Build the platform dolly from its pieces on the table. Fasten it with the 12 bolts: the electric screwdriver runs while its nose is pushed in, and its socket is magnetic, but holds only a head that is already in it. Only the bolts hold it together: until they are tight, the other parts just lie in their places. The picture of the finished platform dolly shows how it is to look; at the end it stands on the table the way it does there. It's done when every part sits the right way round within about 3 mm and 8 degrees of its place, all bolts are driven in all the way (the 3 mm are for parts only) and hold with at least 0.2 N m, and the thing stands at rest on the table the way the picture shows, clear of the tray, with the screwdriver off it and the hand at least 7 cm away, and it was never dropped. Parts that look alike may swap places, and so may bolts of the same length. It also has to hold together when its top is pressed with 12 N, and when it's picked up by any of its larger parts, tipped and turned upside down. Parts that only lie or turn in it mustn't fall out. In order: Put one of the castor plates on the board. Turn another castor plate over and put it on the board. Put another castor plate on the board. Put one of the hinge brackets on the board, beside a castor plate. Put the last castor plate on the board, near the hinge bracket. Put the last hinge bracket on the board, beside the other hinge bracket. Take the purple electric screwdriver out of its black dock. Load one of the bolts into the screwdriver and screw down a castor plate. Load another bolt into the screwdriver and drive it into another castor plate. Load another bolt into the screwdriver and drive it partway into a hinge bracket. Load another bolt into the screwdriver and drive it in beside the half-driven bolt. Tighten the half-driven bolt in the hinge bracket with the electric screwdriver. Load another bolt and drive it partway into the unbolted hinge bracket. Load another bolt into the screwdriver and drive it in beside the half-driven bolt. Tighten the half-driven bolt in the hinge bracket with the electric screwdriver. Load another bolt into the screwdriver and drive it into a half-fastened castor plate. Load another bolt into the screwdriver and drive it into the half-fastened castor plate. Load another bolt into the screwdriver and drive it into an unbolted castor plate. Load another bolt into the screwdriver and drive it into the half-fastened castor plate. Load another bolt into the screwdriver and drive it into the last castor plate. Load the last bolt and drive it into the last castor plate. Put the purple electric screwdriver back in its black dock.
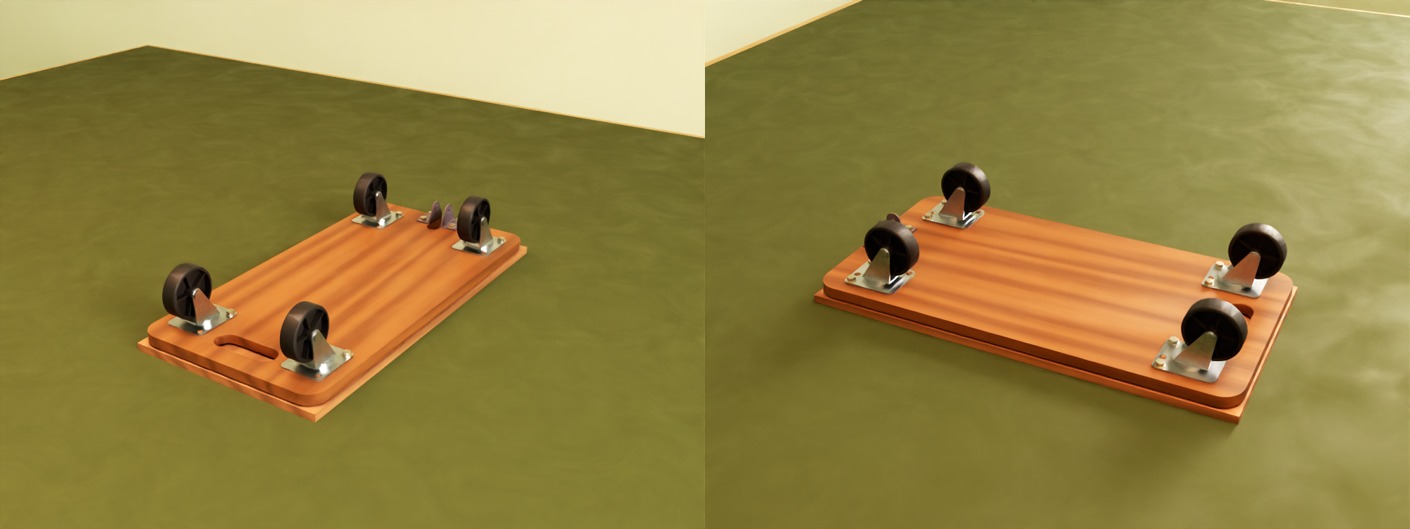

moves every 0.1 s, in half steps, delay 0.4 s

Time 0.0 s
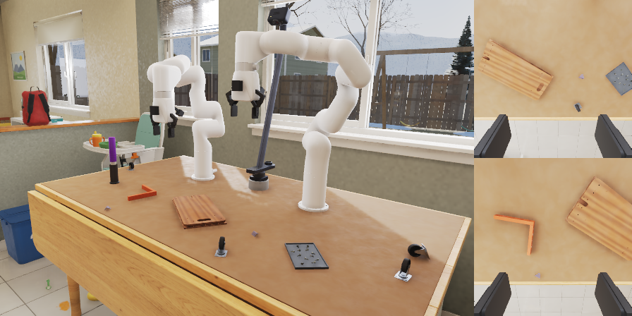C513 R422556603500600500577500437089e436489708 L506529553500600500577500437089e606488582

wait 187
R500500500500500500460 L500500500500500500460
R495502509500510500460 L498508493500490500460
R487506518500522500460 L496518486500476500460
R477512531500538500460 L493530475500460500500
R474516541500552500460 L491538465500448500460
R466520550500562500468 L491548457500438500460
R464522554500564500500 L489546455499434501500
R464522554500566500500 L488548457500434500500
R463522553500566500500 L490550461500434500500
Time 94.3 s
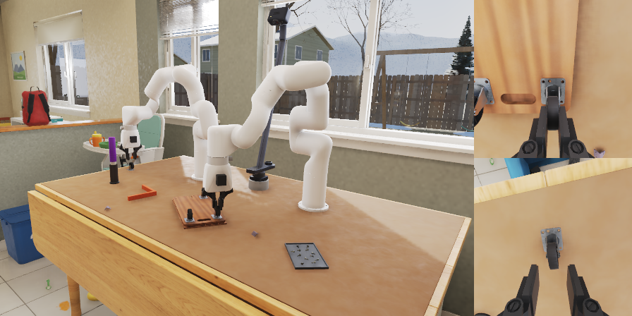C513 R347606722500600500578500563032e428489686 L484609540500600500595500532012e563488571

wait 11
L500500500500500500515
hold
hold
hold
hold
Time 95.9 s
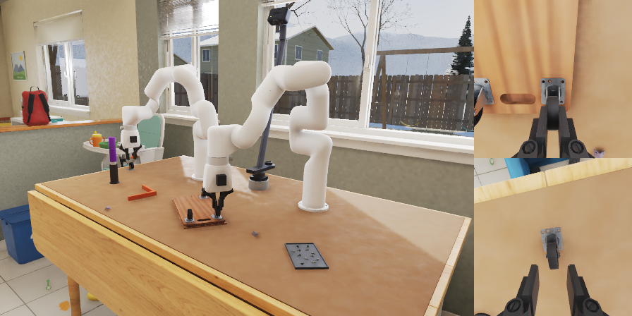C513 R347606722500600500578500563032e428489686 L484609540500600500595500532012e563488571

hold
hold
hold
hold
hold
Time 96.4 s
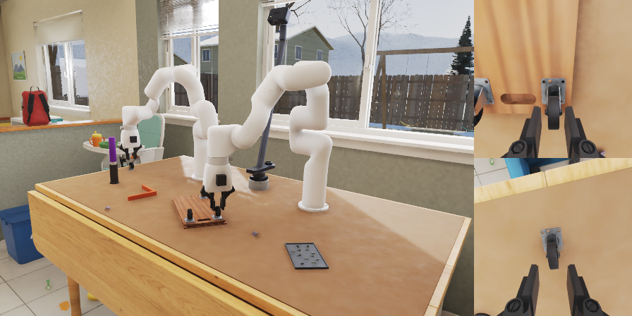C513 R347606722500600500578500563032e428489686 L484609540500600500595500532027e563488571

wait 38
L500492500
L500478500
L503462497500498500513
L507452495500494500500
L523460483500484500500
L545480468500468500500
L566502452500454500500
L569506444500448500500
L572508444500446500500
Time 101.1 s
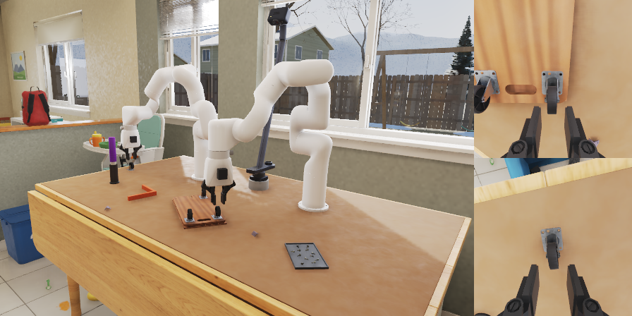C513 R347606722500600500578500563032e428489686 L485601539500600500594501535031e569486577

L572510447500446500500
L568512449500448500500
L560512452500454500500
L550512459500462500500
L534510471500474500500
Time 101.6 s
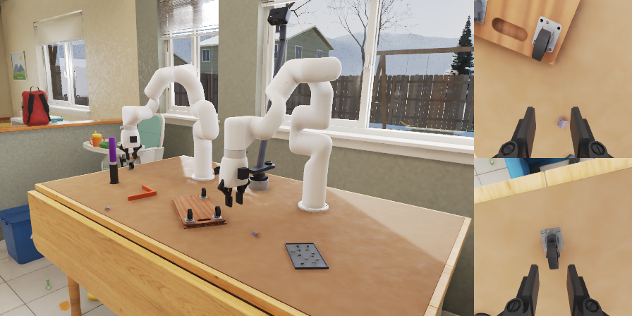C513 R347606722500600500578500563032e428489686 L503601525500600499569501573040e574485581

L518506484500486500500
hold
hold
hold
L500500500
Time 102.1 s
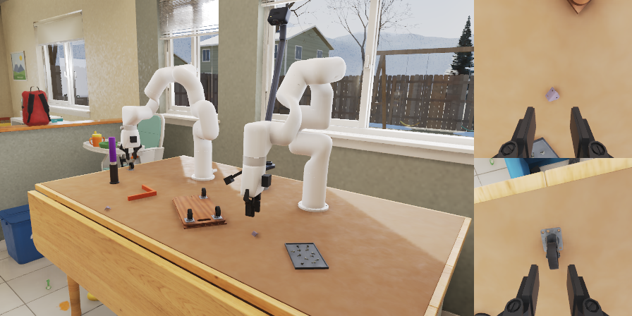C513 R347606722500600500578500563032e428489686 L516604515499600500540500592040e575485579

hold
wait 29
L500500500500494500495
L500502500499482499500
L499504499499464499500
L499504499500448497505
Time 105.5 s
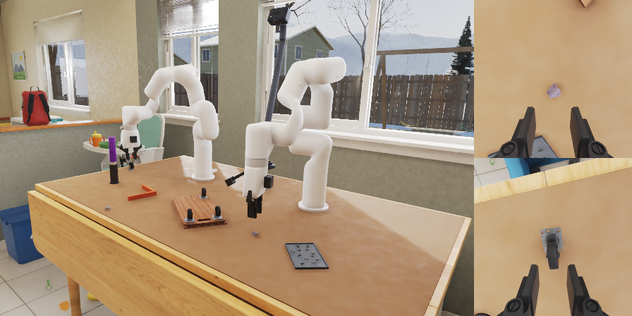C513 R347606722500600500578500563032e428489686 L516604514499600500539501592040e575485579

L501502499501438499500
L500504500501436499500
L501504499500434497500
L500504500500432497500
L500502500501432499500
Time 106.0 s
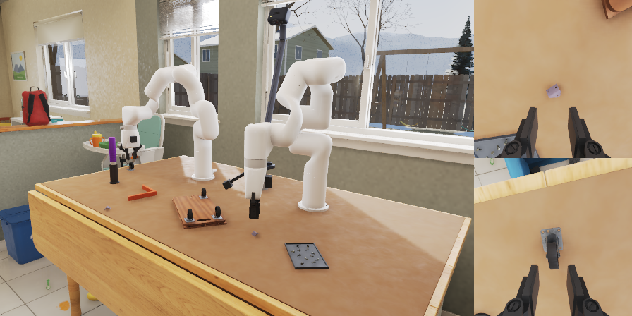C513 R347606722500600500578500563032e428489686 L516605514501600499502500600035e575485578

L501504501501432499500
L500504497501432499500
L500506500503432497500
L500504500501432499500
L499502499501432499500
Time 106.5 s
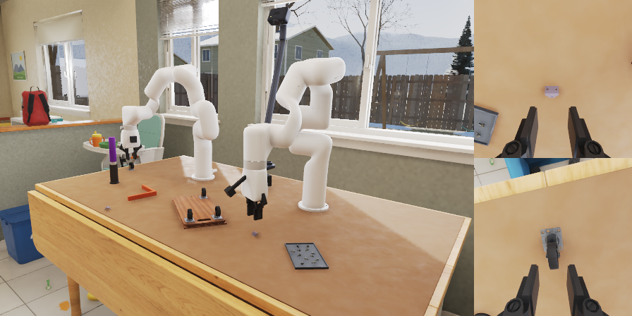C513 R347606722500600500578500563032e428489686 L516606514502600501442500581035e574485577

L500502500501432499500
L500502500503432500500
L500504500503432500500
L499504499503432500500
L497504500501432501500
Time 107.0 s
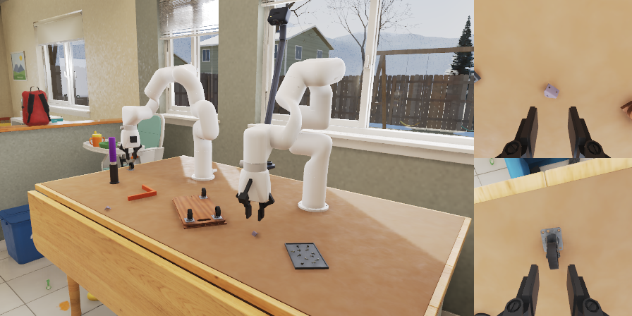C513 R347606722500600500578500563032e428489686 L516607514502600505404500530035e573485575

L500506500501432501500
L501506501503432500500
L501504501501434501500
L500504503501432501500
L499502501501432501500
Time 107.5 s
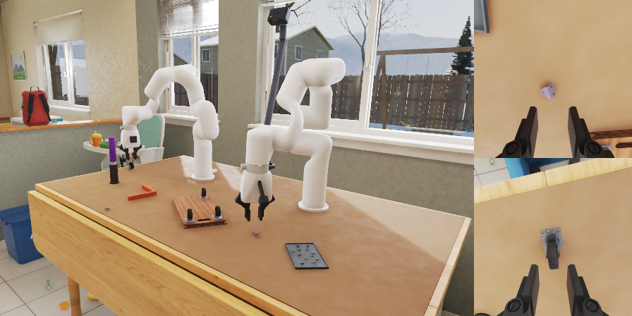C513 R347606722500600500578500563032e428489686 L516608514497600507406500465035e573485574

L499502499501432501500
L499504499500434503500
L499504499500432503500
L500504500500434503500
L500504500500432503500
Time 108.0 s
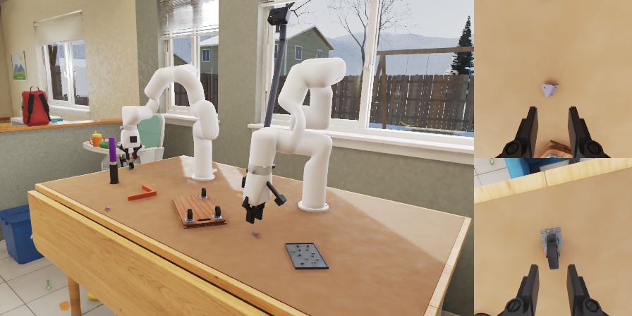C513 R347606722500600500578500563032e428489686 L516609514492600505445500416035e574485575

L500504500500432503500
L500504500500434503500
L500504500500438503500
L500504500499448501500
L500502500499462501500
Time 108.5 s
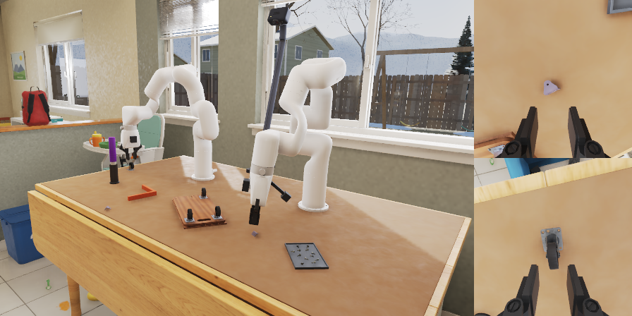C513 R347606722500600500578500563032e428489686 L516610514488599499507500400035e574485577

L500500500500478500500
L500500500500492500500
L499500499
hold
hold
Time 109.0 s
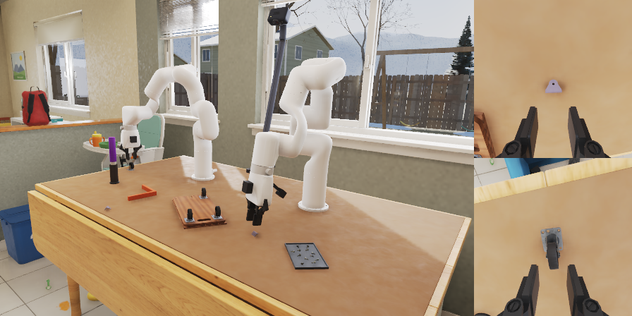C513 R347606722500600500578500563032e428489686 L516611514488599493547500412035e575485578

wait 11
L506506503
L515520508
L522532512
L517530508
L513526504
L507524501
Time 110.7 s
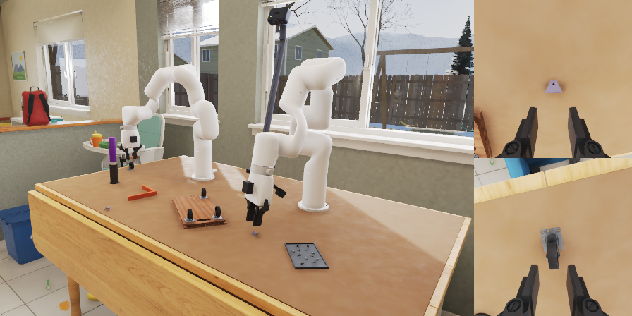C513 R347606722500600500578500563032e428489686 L517612514487599493547500412035e574485577

L503520500
L500514500
L500508500
L500506503
L499504501
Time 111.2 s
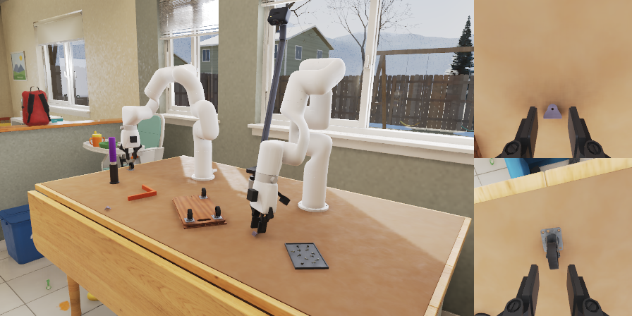C513 R347606722500600500578500563032e428489686 L520620516488599493547500412035e572486572

hold
hold
hold
hold
L500500500500500500484
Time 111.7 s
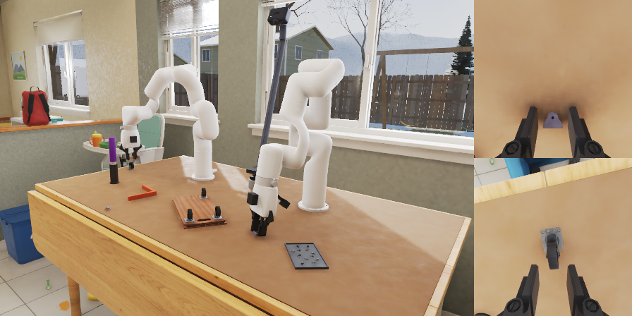C513 R347606722500600500578500563032e428489686 L520622516488599493547500412035e571486571

hold
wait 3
L501500499500500500494
hold
hold
hold
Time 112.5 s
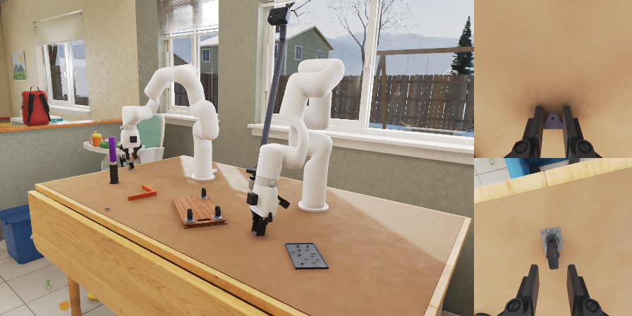C513 R347606722500600500578500563032e428489686 L520622516487599493547500412022e571486571

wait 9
L500490500
L500472500500502500500
L499468499503510494500
L499480499508520485500
L500488500510530477500
L499490499510536471500
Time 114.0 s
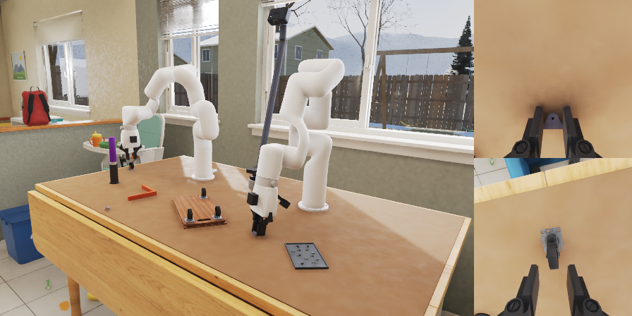C513 R347606722500600500578500563032e428489686 L520620516487599493547500412022e573485574

L499494499508540470500
L499494499507540469500
L499494499504538469500
L497492497501540469500
L497494497500540467500
